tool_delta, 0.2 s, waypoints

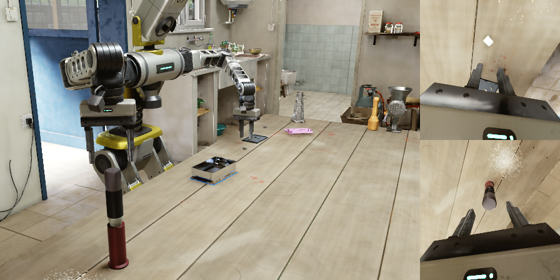R -210 289 839, 0 100 0, -98 0 -20, 70. L 166 503 1761, 1 100 -1, -88 2 47, 33. Base. Camera 553, 0 29 96, 100 -1 0

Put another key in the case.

R500500500 L483503520500499499497 B500500500
